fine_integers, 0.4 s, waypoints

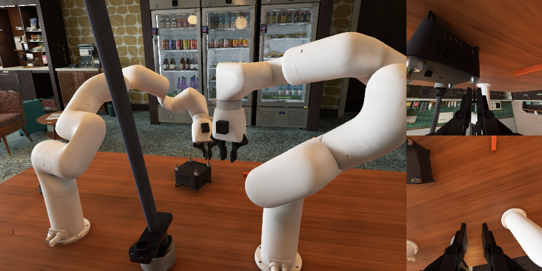R 237 -169 239, 0 0 -100, -31 -95 0, 26. L 476 -50 130, -64 -28 -72, 42 -91 -1, 8. Camera -569 -264 582, 92 20 -33, 21 -98 -2
23720,-16875,23927,30978,-4953,33,2643,47571,-4977,13019,27122,6027,-11060,825

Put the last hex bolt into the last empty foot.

23712,-16869,23929,30980,-4947,27,2644,47604,-4941,12878,27120,6030,-11043,28
